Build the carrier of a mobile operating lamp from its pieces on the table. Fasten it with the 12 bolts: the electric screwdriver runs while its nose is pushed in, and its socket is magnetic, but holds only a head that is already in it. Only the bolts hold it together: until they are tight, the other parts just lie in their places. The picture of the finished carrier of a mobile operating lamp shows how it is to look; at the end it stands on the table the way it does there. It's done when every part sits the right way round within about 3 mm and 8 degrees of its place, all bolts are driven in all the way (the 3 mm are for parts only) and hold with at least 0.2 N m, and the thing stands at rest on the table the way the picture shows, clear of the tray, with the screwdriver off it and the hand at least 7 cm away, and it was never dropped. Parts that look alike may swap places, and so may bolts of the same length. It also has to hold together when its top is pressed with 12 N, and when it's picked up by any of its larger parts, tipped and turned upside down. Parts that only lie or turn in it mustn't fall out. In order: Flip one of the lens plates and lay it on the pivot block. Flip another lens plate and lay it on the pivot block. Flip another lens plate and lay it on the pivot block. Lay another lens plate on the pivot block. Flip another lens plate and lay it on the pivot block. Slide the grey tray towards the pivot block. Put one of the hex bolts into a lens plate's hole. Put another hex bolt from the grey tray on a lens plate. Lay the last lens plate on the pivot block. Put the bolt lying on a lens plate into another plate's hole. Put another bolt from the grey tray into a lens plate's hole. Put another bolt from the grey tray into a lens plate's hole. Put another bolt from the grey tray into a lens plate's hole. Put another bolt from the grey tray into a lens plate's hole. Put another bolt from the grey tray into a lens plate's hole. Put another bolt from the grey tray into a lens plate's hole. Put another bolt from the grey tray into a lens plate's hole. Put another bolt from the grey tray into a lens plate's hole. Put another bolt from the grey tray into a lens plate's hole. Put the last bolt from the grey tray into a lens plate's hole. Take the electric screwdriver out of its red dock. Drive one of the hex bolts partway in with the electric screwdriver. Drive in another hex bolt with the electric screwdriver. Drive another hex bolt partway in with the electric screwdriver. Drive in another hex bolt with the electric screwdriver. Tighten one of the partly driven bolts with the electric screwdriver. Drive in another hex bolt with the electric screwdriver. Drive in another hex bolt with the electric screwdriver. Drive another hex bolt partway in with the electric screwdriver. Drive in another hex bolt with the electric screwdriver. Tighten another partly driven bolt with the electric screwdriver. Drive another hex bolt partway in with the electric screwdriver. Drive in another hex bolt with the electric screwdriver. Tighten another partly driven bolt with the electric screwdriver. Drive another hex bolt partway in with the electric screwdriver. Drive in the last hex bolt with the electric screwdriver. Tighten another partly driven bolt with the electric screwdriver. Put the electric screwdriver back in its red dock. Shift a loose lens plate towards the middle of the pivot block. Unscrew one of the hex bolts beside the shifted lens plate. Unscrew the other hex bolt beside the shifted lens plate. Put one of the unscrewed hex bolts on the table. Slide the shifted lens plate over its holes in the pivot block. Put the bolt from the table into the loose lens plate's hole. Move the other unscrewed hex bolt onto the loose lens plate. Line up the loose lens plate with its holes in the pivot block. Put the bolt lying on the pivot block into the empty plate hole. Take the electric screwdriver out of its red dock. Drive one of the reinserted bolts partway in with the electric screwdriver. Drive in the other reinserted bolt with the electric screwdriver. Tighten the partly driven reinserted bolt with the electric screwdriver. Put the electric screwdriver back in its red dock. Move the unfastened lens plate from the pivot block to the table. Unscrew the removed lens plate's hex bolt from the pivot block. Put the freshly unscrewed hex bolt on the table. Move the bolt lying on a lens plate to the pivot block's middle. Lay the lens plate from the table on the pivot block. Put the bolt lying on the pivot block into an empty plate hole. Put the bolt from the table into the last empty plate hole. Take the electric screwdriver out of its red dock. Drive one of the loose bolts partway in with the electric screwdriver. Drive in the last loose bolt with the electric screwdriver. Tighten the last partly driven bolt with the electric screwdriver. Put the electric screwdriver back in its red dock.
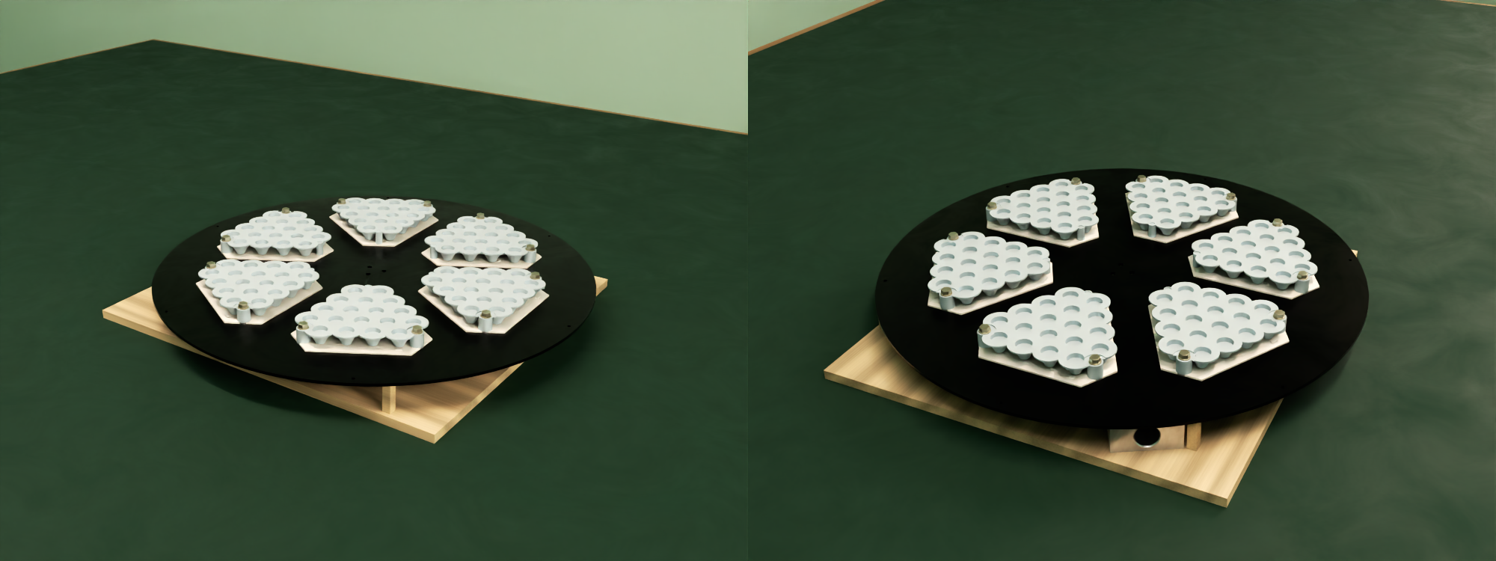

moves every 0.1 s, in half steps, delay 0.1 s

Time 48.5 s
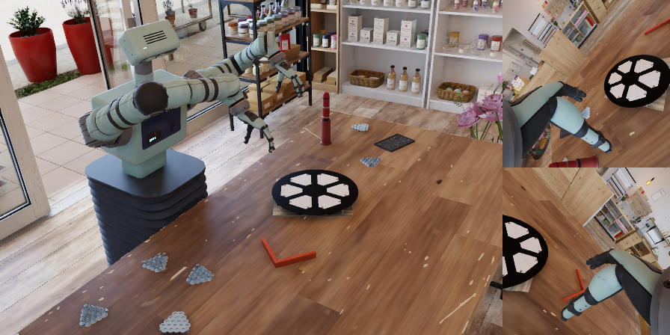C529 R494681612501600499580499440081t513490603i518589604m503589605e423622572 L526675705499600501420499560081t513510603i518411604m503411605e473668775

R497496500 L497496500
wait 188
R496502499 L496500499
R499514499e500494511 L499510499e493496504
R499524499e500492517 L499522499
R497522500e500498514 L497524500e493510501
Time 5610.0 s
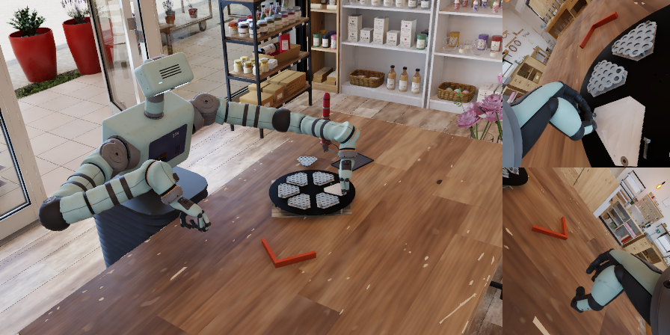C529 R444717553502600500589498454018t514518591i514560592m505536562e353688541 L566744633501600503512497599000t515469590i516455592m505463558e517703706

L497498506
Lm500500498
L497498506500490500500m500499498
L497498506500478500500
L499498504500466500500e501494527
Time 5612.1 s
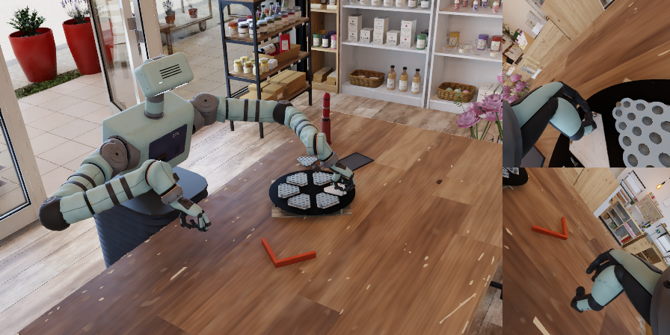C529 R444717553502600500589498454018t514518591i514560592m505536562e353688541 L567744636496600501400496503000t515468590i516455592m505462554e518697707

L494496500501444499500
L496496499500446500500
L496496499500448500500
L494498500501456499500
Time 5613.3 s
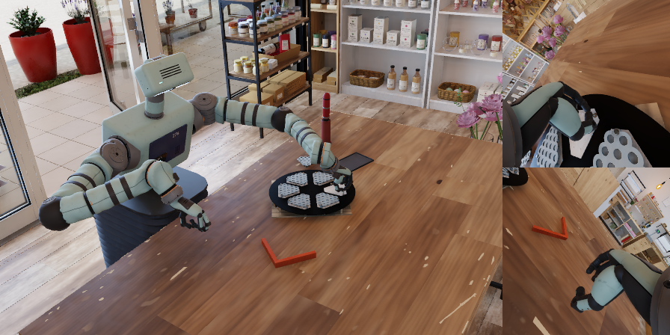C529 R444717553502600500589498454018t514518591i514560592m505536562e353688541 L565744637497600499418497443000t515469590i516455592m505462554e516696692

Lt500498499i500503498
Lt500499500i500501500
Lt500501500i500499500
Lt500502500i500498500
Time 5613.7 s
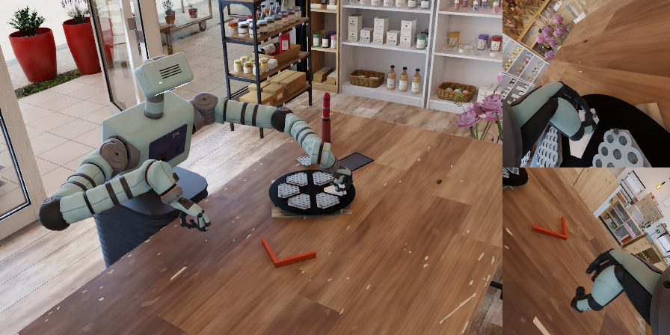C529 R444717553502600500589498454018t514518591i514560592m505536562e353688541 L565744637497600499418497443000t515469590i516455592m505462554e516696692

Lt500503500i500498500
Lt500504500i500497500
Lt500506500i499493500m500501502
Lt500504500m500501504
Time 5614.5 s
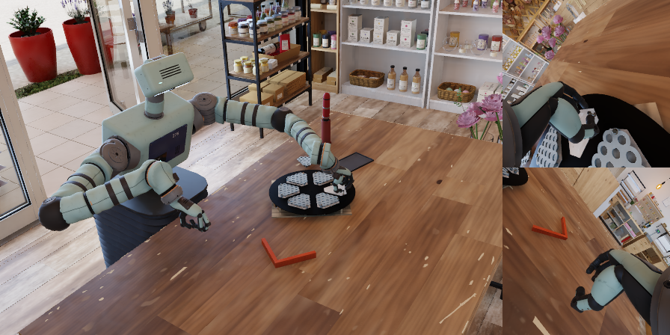C529 R444717553502600500589498454018t514518591i514560592m505536562e353688541 L565744636497600499418497443008t515475590i515446592m505463560e516696692

Lm500500502
hold
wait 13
L497496503500514500500
L500496503500530500500
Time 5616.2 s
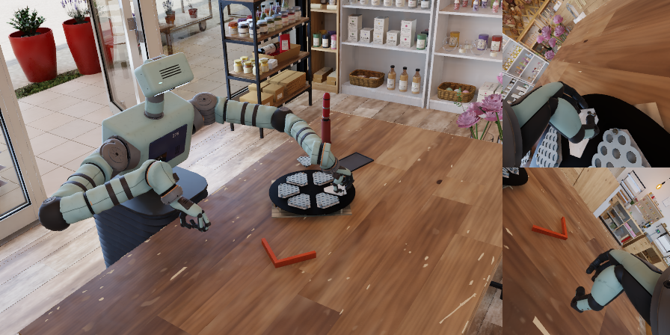C529 R444717553502600500589498454018t514518591i514560592m505536562e353688541 L565744636497600499417497445008t515475590i515446592m505463562e517696693

L501496504500548500500e507498538
L500496503499562501500
L500496503497570500500
L500496503497572500500
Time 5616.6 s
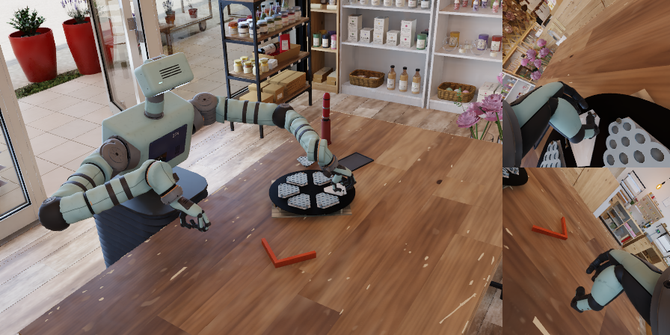C529 R444717553502600500589498454018t514518591i514560592m505536562e353688541 L566744636497600501402497481008t515475590i515446592m505463562e518696704

L500498503500572500500
L500498503500572500500
L500496503499572501500
L500496503499572501500
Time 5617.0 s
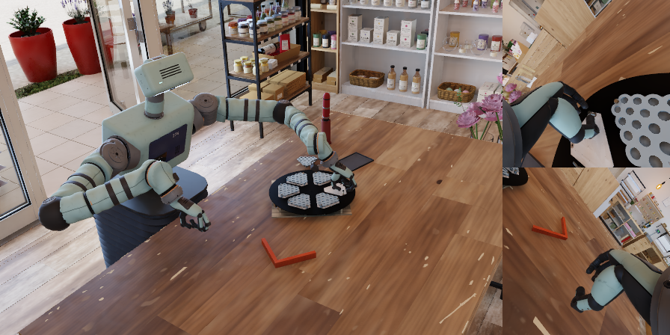C529 R444717553502600500589498454018t514518591i514560592m505536562e353688541 L567744636497600503407496536008t515475590i515446592m505463562e518697715

L499496501497570500500
L500496500497570500500
L500496500499572501500
L500496500499572501500
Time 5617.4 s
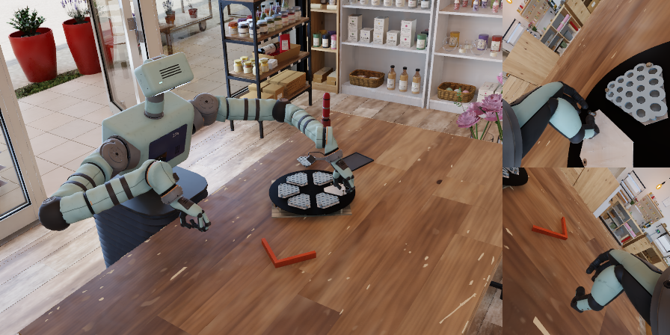C529 R444717553502600500589498454018t514518591i514560592m505536562e353688541 L567744635499600504439496579008t515475590i515446592m505463562e517699718

L497498500499572501500
L497496500500570500500
L497496500499558499500
L497496500499542499500
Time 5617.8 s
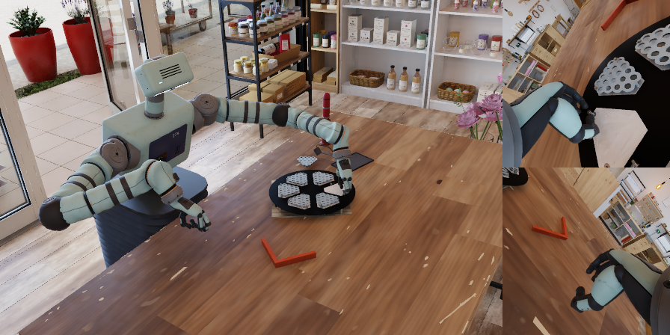C529 R444717553502600500589498454018t514518591i514560592m505536562e353688541 L566743633500600504488496599008t515475590i515446592m505463562e517702712

L497496503500522500500
hold
hold
L499498501501500499500
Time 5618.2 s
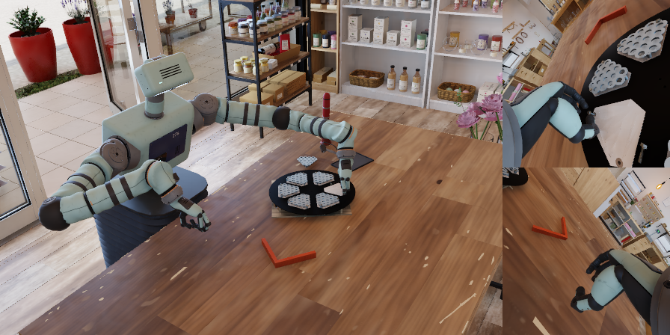C529 R444717553502600500589498454018t514518591i514560592m505536562e353688541 L566744633500600503503497600008t515475590i515446592m505463562e517702709

hold
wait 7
Lt500497500i500504499
Lt500495500i500506499
L497496500
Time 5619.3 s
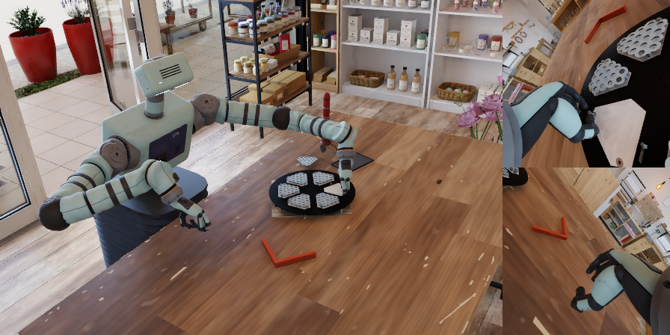C529 R444717553502600500589498454018t514518591i514560592m505536562e353688541 L566744633501600504503496600006t515474590i515448592m505463562e517702709

Li501505500
Li501505500
Lt500498500
Lt500497500i500505500
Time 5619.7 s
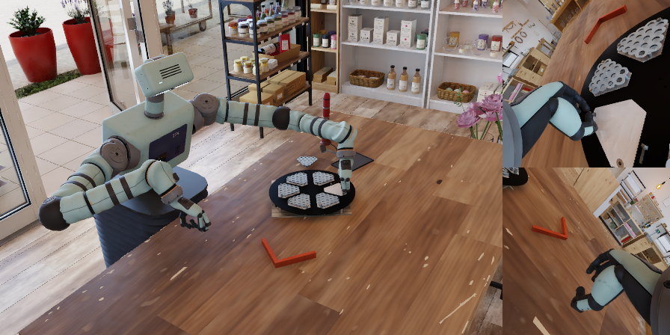C529 R444717553502600500589498454018t514518591i514560592m505536562e353688541 L566744633501600504503496600000t515470590i516454592m505463562e517702709

Lt500497500i499500500
Lt500496500i500499500
Lt500499499i500502498
Lt500498498i501506497m500500498
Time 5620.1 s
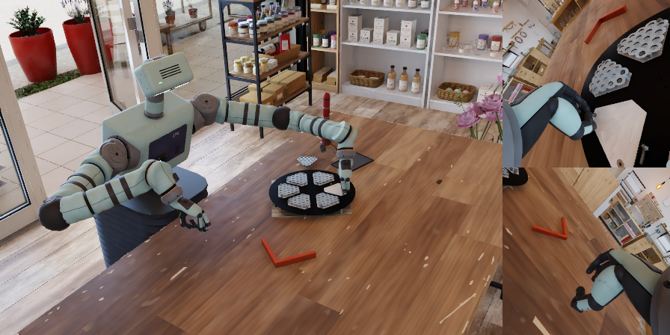C529 R444717553502600500589498454018t514518591i514560592m505536562e353688541 L566744633501600504503496600000t515468591i516454592m505463562e517702709

Lm500500497
hold
Lt501497498i501505498m500500497
hold
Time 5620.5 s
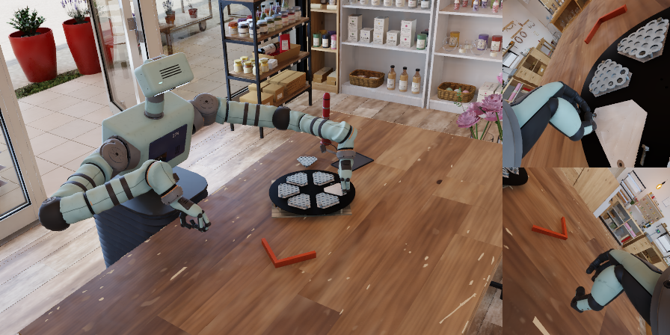C529 R444717553502600500589498454018t514518591i514560592m505536562e353688541 L566744633501600504503496600000t514469590i516455592m505463559e517702709

Lm500500497
L497500503
Lm500500497
L497498503500498500500
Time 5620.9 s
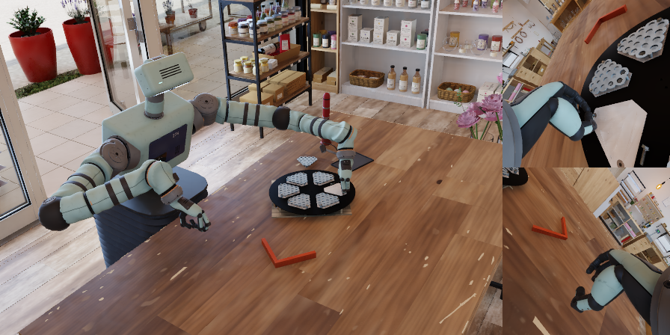C529 R444717553502600500589498454018t514518591i514560592m505536562e353688541 L566744633501600504503496600000t515469590i516455592m505463556e517702709

L499498504500488500500
L499500504500476500500
L499500504500462500500m500499499
L499498504500452500500
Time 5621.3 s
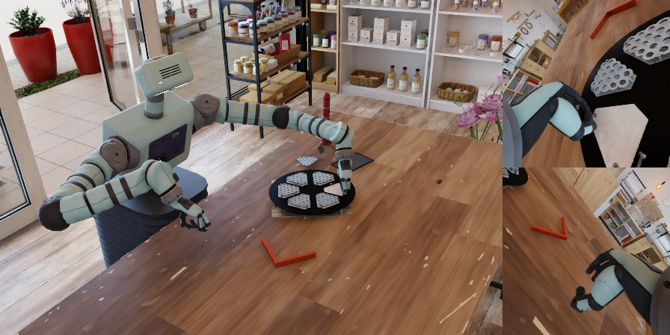C529 R444717553502600500589498454018t514518591i514560592m505536562e353688541 L566744633500600504485496599000t515469590i516455592m505463554e517702713

L499498504500448500500e500484525
L500500506497448500500
L497500506497448500500
L496498504500448500500
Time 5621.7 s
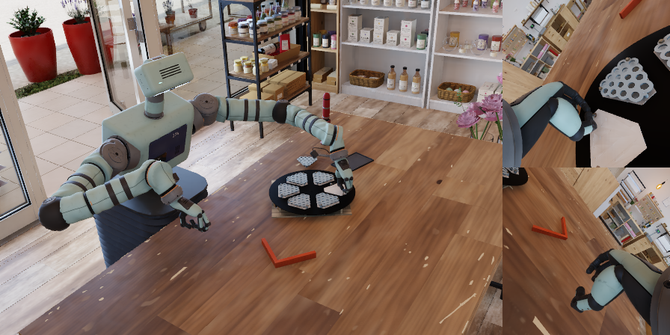C529 R444717553502600500589498454018t514518591i514560592m505536562e353688541 L567744634499600503448497585000t515469590i516455592m505462554e517698718

L497498503500448500500
L497498503500448500500
L497498503500446500500
L496496504500446500500
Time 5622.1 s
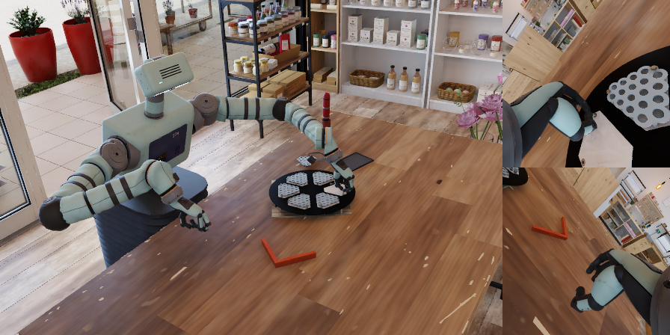C529 R444717553502600500589498454018t514518591i514560592m505536562e353688541 L567744635498600503419496558000t515469590i516455592m505462554e518696717

L496496504500448500500
L494498503500448500500
L493498501501448499500
L494498500501448499500
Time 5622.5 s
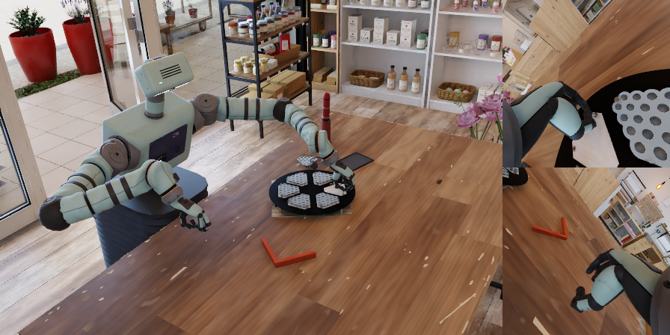C529 R444717553502600500589498454018t514518591i514560592m505536562e353688541 L567743636497600502402497522000t515466589i516455592m505462554e518696712

L496500499500448500500
L494500500500448500500
L494498500500448500500
L494498500500448500500
